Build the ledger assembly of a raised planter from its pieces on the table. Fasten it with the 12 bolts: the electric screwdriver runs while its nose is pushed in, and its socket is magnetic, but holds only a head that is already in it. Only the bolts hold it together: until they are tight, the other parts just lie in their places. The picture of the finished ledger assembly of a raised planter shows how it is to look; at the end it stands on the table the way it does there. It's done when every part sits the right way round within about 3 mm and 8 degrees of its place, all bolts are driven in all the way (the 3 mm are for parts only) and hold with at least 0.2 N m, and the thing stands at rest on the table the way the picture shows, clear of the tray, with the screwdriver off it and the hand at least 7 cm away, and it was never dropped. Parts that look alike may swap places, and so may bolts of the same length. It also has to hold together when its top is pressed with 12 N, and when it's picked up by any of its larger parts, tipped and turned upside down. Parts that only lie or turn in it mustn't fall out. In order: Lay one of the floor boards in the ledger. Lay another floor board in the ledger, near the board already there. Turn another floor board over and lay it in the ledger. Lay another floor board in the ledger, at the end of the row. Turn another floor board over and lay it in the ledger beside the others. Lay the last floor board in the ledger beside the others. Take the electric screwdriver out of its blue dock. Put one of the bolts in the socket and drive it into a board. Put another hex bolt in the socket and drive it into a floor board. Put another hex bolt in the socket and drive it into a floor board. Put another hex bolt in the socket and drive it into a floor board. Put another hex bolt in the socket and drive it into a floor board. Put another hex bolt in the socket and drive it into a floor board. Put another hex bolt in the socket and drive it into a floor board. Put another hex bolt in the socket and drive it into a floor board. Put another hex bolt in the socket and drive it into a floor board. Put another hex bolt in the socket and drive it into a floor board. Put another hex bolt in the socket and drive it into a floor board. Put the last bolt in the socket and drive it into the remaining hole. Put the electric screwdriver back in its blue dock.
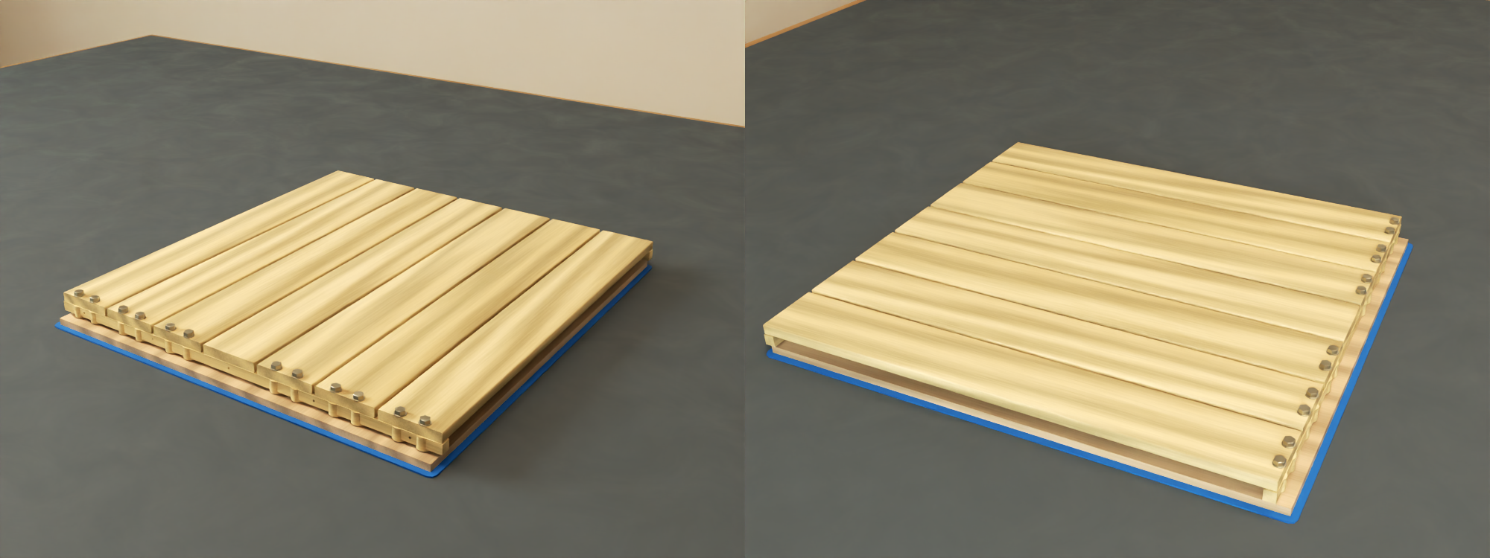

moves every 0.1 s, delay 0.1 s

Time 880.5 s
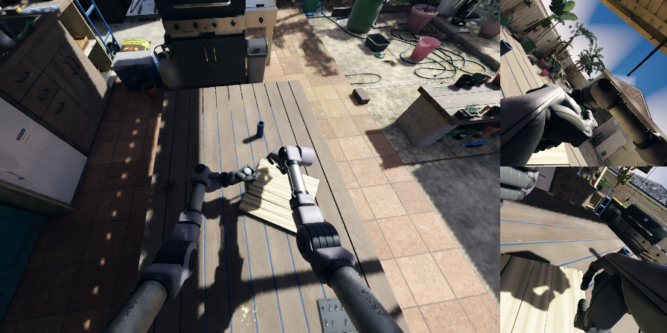C560 R528691360499600500439500579006t515532608i522561610m505544574r489540566l473538559e540625264 L506658324584489446447508416000t536440604i521465571m505466570r490470565l474468558e446635255 E500560

Lr499486491
hold
hold
hold
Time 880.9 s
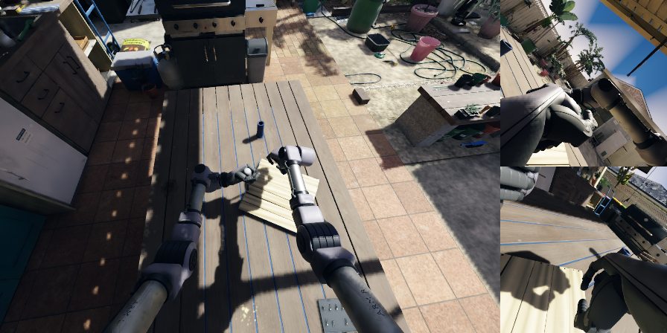C560 R528691360499600500439500579006t515532608i522561610m505544574r489540566l473538559e540625264 L506658324584489446447508416000t536440604i521465571m505466570r490469565l474468558e446635255 E500560

L499503499
Lr499487490
hold
hold
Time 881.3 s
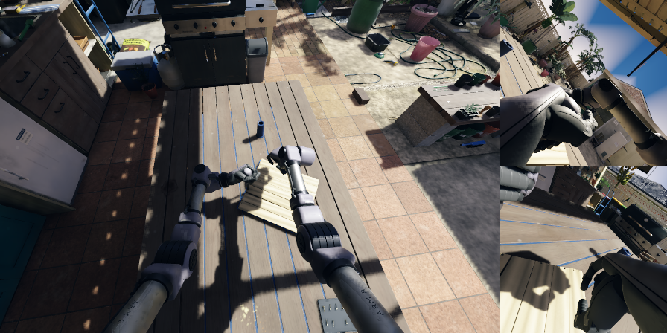C560 R528691360499600500439500579006t515532608i522561610m505544574r489540566l473538559e540625264 L506658324584489447447508415000t536440604i521465571m505465571r490469565l474468559e446635255 E500560

L499503499
hold
Li501492484
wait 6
Lm500492486r499487489
Ll498491489
hold
